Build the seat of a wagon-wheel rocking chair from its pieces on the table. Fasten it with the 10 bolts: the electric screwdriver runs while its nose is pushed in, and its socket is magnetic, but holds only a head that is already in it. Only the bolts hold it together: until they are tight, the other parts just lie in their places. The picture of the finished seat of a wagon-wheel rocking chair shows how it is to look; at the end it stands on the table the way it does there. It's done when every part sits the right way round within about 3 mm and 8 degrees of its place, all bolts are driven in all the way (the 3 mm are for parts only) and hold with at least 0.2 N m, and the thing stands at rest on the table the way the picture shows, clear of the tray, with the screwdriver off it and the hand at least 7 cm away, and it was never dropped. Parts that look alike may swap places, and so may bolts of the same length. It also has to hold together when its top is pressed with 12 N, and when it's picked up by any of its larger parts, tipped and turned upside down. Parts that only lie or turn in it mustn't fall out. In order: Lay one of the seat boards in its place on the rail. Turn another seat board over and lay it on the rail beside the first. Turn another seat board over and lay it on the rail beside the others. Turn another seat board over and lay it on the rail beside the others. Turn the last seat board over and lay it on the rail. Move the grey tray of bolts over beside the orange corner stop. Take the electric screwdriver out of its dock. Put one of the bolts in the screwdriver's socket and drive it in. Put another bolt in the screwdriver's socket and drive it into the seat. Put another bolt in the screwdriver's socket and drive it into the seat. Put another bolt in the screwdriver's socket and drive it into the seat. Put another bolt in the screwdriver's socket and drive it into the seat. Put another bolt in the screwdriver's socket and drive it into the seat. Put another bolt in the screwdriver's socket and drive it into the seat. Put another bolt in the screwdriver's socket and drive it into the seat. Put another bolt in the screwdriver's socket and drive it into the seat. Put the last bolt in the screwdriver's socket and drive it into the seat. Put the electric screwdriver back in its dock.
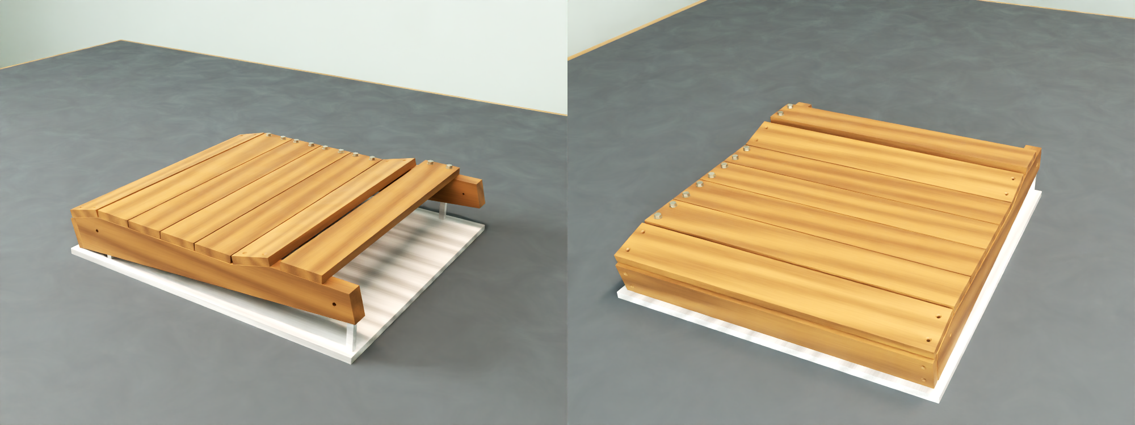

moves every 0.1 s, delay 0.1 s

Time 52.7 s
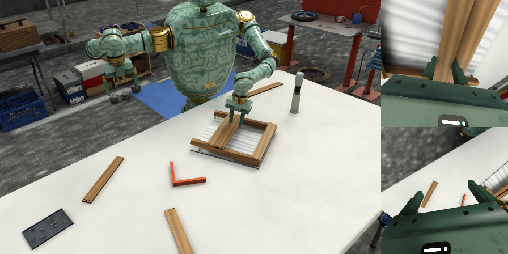C535 R420654544503600500592497540110e382627600 L540709555488599503411488544037e587659612

L500500500
hold
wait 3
L500499501500500500514
L500499501500500500505
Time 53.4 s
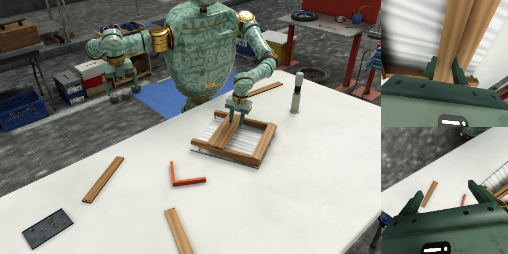C535 R420654544503600500592497540110e382627600 L540709555488599503411488544042e587659612

hold
hold
L500500500500500500503
hold
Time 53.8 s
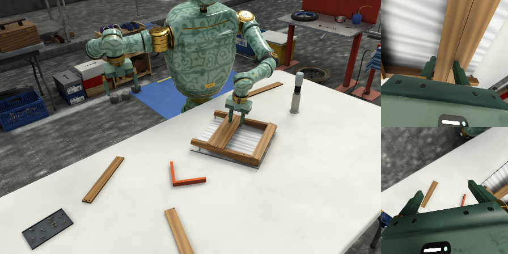C535 R420654544503600500592497540110e382627600 L540709555488599503411488544043e587659612

hold
L500497501
L500494501
L500487499500500499500
L499479497
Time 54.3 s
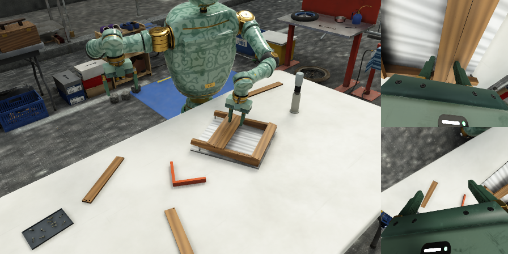C535 R420654544503600500592497540110e382627600 L540708555488599503411488544045e587658612

L497470496499500497500
L496463494498499495500
L496462493497499495500
L497466494498500495500
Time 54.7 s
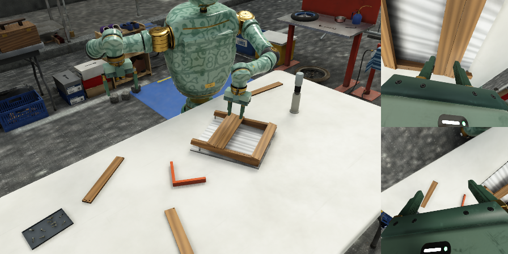C535 R420654544503600500592497540110e382627600 L539696553493600502410493543045e586650609

L498475496499500495500
L499484497499500497500
L499491499499500499500
hold
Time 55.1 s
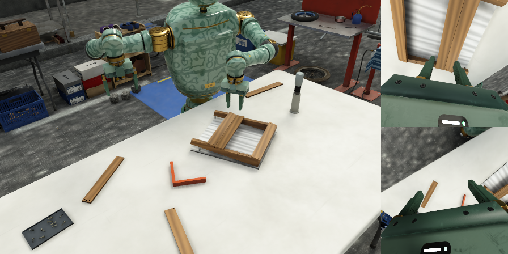C535 R420654544503600500592497540110e382627600 L538685550499600499410500543045e583641606

hold
hold
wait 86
L500497500
L500493500
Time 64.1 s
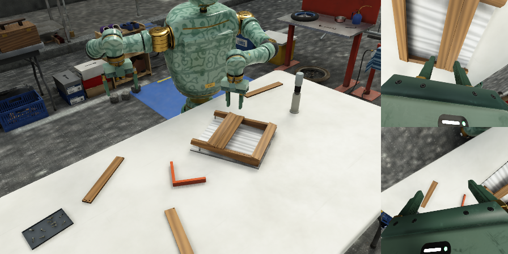C535 R420654544503600500592497540110e382627600 L538684550499600498410500543045e583640606

L500484500500498500500
L500475501500496500524
L501468502500493500500
L504463504500490500500
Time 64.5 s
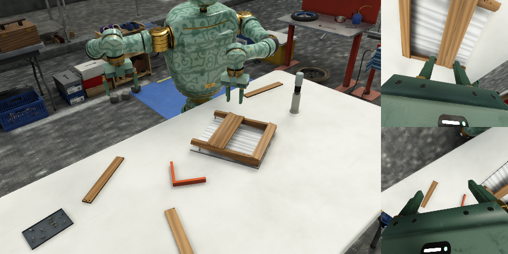C535 R420654544503600500592497540110e382627600 L538676550499600498408500539059e583635606

L511465509500487500500e512475504
L519471515500485500500
L528481522500484500500
L535491527501485500500
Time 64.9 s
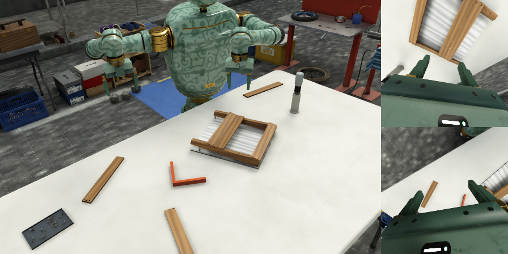C535 R420654544503600500592497540110e382627600 L544662555500600497402501519069e589624608

L539498531501485500500
L540500533501484500500e544497529
L542500534501484500500
L542500534501485500500
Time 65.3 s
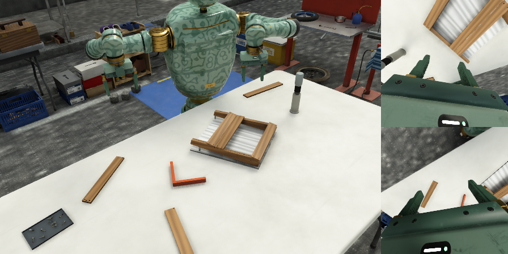C535 R420654544503600500592497540110e382627599 L562661568501600497400501495069e608621618

L543500534501484500500
L543500534501484500500e533500540
L543501534501484500500
L543501534501485500500
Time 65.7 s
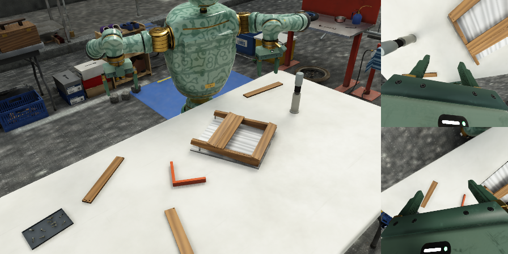C535 R420654544503600500592497540110e382627599 L581661582501600497404500472069e625619634

L542501535501485500500
L542501535501484500500
L542500535501484500500
L542499534501484500500
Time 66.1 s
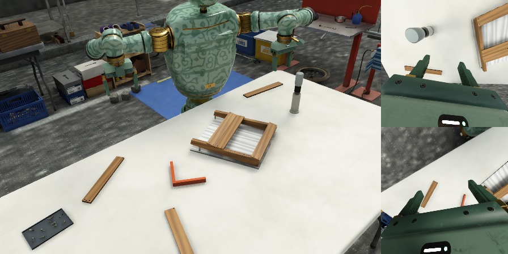C535 R420654544503600500592497540110e382627599 L600661596501600498413500450069e636620655

L542500533500485500500
L542500533500485500500
L542500533501484500500
L541501534501484499500
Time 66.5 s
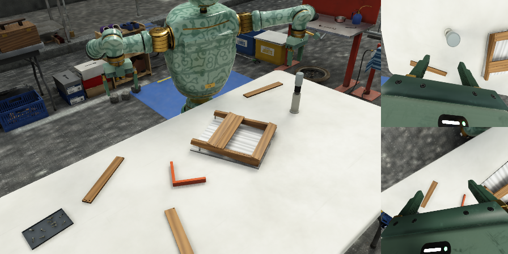C535 R420654544503600500592497540110e382627599 L619661610501600498428499431069e641621676

L541502533501484499500
L540503532501484500500
L535510528501485500500
L528519523500485499500
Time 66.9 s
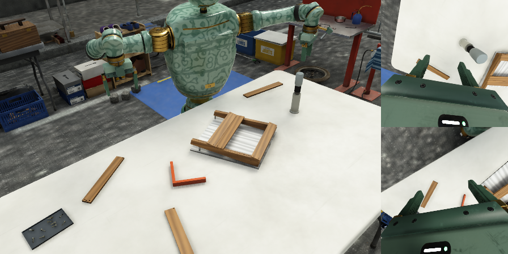C535 R420654544503600500592497540110e382627599 L636662624501600499446499416069e641625692

L519530515500484499500
L510540508501484499500
L504547503501484500500
L501551502500485500500
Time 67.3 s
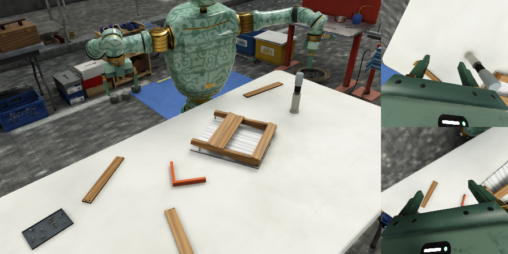C535 R420654544503600500592497540110e382627599 L643677629502600500468501405069e639629700

L500552502499485499500
L500551501499485499500
L500545500499486500500
L500538500499489500500
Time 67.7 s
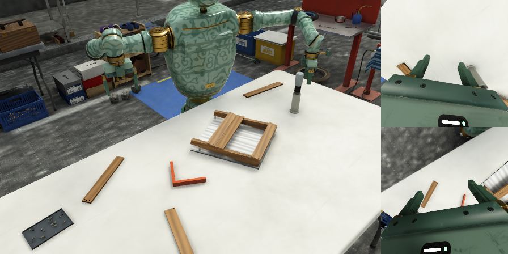C535 R420654544503600500592497540110e382627599 L644699630502600500491501400069e639632701

L499528500500492500500
L499518500500495499500
L499509500499497499500
L500503501
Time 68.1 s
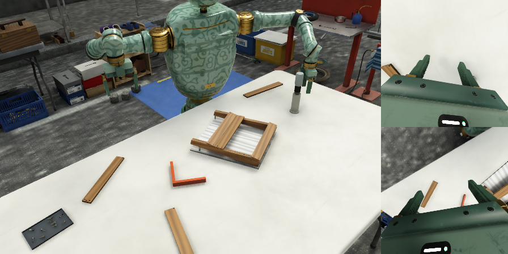C535 R420654544503600500592497540110e382627599 L643710629502600501502501400069e640634698

hold
hold
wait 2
B500497503
B500490507
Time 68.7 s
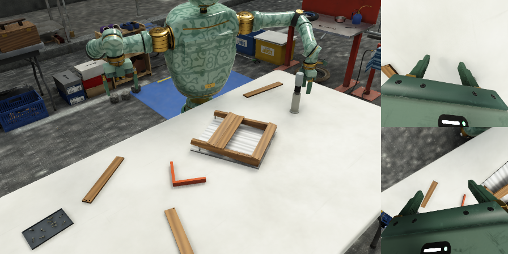C535 R420654544503600500592497540110e382627599 L643711630502600500502500400069e640634699

B500483513
B501476518
B501469523
B501463528
